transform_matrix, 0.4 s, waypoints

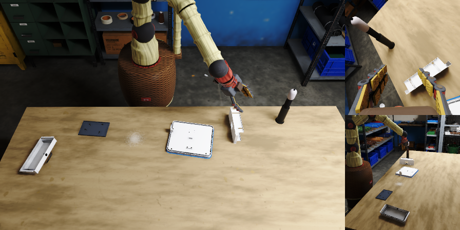R 447 522 944, -8 57 -82, 78 -48 -41, 79. Base. Camera 1373 171 1893, -66 0 -75, 0 100 0
matrix: 0.621 0.779 -0.083 0.447 0.672 -0.475 0.568 0.522 0.404 -0.409 -0.819 0.944; gripper: 0.079
base: 0.000 0.000 0.000

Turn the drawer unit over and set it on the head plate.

matrix: 0.885 0.460 -0.075 0.460 0.426 -0.731 0.533 0.422 0.190 -0.503 -0.843 0.933; gripper: 0.084
